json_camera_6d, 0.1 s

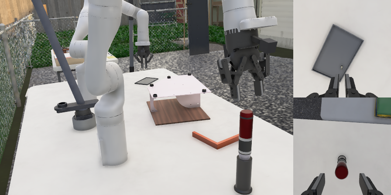R 244 -18 707, 15 98 11, -93 18 -33, 60. L -16 -211 1890, 3 94 34, -100 1 6, 10. Camera 510, -6 -95 -32
{"right": {"position": [0.244, -0.018, 0.707], "rotation": [0.349, 0.054, -0.935, -0.925, 0.178, -0.335], "gripper": 0.060}, "left": {"position": [-0.016, -0.211, 1.890], "rotation": [-0.055, 0.345, -0.937, -0.998, 0.010, 0.062], "gripper": 0.010}}

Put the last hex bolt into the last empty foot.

{"right": {"position": [0.244, -0.018, 0.707], "rotation": [0.349, 0.054, -0.936, -0.925, 0.178, -0.335], "gripper": 0.060}, "left": {"position": [-0.015, -0.193, 1.914], "rotation": [-0.117, 0.325, -0.939, -0.991, 0.020, 0.130], "gripper": 0.010}}
